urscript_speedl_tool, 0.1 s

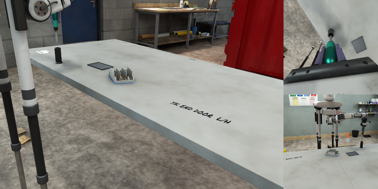R -530 184 1586, 0 100 -1, 87 1 49, 30. Base. Camera 1210, 2 38 92, 100 -4 0

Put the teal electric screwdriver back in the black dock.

speedl(in_tool([0.002, -0.004, 0.030, 0.00, 0.00, 0.00]), a=5)
rq_move(254)
set_base([0.000, 0.000, 0.00])
